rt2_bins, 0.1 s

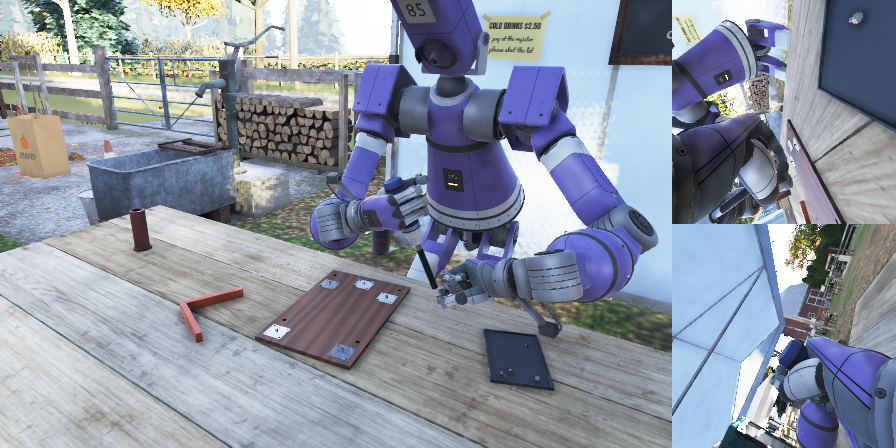R 476 132 287, -55 72 42, 82 57 8, 0, tips 35 64 103, 20 38 68, 5 37 67, -9 34 62. L 480 151 76, 38 -80 -47, 92 38 9, 0, tips 18 -40 106, 19 -53 108, 7 -45 64, -10 -42 57. Base. Camera 1186 430 498, -77 -54 -35, -58 82 0

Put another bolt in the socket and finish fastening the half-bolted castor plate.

0 128 128 128 128 128 128 255 128 128 128 128 128 128 128 128 128 128 128 128 129 128 130 128 128 128 255 128 128 128 128 128 128 128 128 128 128 128 128 128 128 128
